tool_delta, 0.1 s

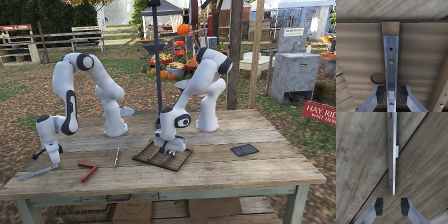R -720 752 1150, 0 100 0, -57 0 82, 29. L -27 751 1186, 1 100 0, -89 1 47, 25. Camera 798, -2 38 93, 100 5 0

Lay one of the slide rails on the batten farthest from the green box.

R499500517500500500496 L500500501500500500505
